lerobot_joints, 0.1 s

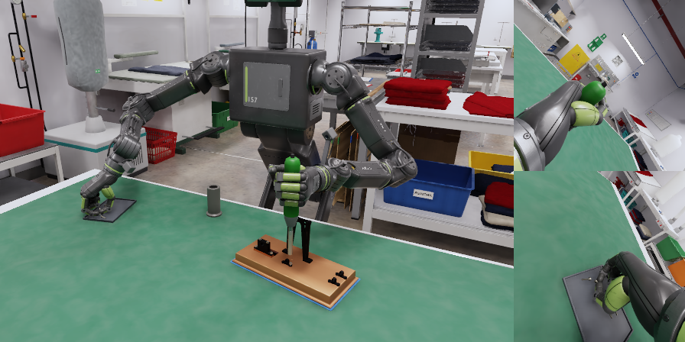R joints 42 53 -60 97 25 -73 81, 518 -343 -2, 1 0 -100, 83 -55 1, 0, tips 17 39 106, 20 52 107, 7 44 66, -10 42 59, -21 41 54. L joints 9 42 -16 110 -16 -11 144, 562 222 245, 59 -80 7, -79 -60 -13, 0, tips 35 -63 103, 20 -36 71, 6 -35 70, -9 -30 65, -21 -29 64. Torso joints 390. Base. Camera 1270 568 562, -83 -42 -36, -46 89 1
{"right_j1.pos": 41.6, "right_j2.pos": 53.4, "right_j3.pos": -60.5, "right_j4.pos": 97.2, "right_j5.pos": 24.6, "right_j6.pos": -72.6, "right_j7.pos": 80.7, "right_grip.pos": 0, "right_thumb_x.pos": 17.2, "right_thumb_y.pos": 38.5, "right_thumb_z.pos": 105.9, "right_index_x.pos": 19.7, "right_index_y.pos": 51.8, "right_index_z.pos": 107.1, "right_middle_x.pos": 6.7, "right_middle_y.pos": 44.4, "right_middle_z.pos": 66.3, "right_ring_x.pos": -10.3, "right_ring_y.pos": 41.6, "right_ring_z.pos": 59.0, "right_little_x.pos": -21.4, "right_little_y.pos": 40.9, "right_little_z.pos": 53.5, "left_j1.pos": 9.5, "left_j2.pos": 42.0, "left_j3.pos": -16.2, "left_j4.pos": 109.7, "left_j5.pos": -15.7, "left_j6.pos": -10.6, "left_j7.pos": 144.4, "left_grip.pos": 0, "left_thumb_x.pos": 35.4, "left_thumb_y.pos": -63.1, "left_thumb_z.pos": 102.9, "left_index_x.pos": 19.6, "left_index_y.pos": -35.9, "left_index_z.pos": 70.5, "left_middle_x.pos": 5.7, "left_middle_y.pos": -34.7, "left_middle_z.pos": 70.1, "left_ring_x.pos": -8.8, "left_ring_y.pos": -30.3, "left_ring_z.pos": 65.1, "left_little_x.pos": -21.3, "left_little_y.pos": -29.2, "left_little_z.pos": 63.9, "t1.pos": 389.7, "forward.pos": 0.0, "left.pos": 0.0, "turn_left.pos": 0.0}

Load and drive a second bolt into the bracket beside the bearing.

{"right_j1.pos": 41.5, "right_j2.pos": 53.3, "right_j3.pos": -60.6, "right_j4.pos": 97.0, "right_j5.pos": 24.6, "right_j6.pos": -72.5, "right_j7.pos": 80.7, "right_grip.pos": 0, "right_thumb_x.pos": 17.5, "right_thumb_y.pos": 40.0, "right_thumb_z.pos": 106.2, "right_index_x.pos": 20.2, "right_index_y.pos": 48.8, "right_index_z.pos": 105.3, "right_middle_x.pos": 6.7, "right_middle_y.pos": 44.4, "right_middle_z.pos": 66.2, "right_ring_x.pos": -10.5, "right_ring_y.pos": 41.9, "right_ring_z.pos": 58.7, "right_little_x.pos": -20.9, "right_little_y.pos": 40.8, "right_little_z.pos": 53.5, "left_j1.pos": 9.7, "left_j2.pos": 42.6, "left_j3.pos": -16.6, "left_j4.pos": 110.0, "left_j5.pos": -15.4, "left_j6.pos": -11.1, "left_j7.pos": 144.4, "left_grip.pos": 0, "left_thumb_x.pos": 34.3, "left_thumb_y.pos": -65.5, "left_thumb_z.pos": 101.2, "left_index_x.pos": 20.7, "left_index_y.pos": -43.9, "left_index_z.pos": 55.5, "left_middle_x.pos": 4.7, "left_middle_y.pos": -44.7, "left_middle_z.pos": 56.1, "left_ring_x.pos": -10.7, "left_ring_y.pos": -44.0, "left_ring_z.pos": 54.8, "left_little_x.pos": -20.6, "left_little_y.pos": -39.1, "left_little_z.pos": 47.9, "t1.pos": 389.7, "forward.pos": 0.0, "left.pos": -0.1, "turn_left.pos": 0.0}
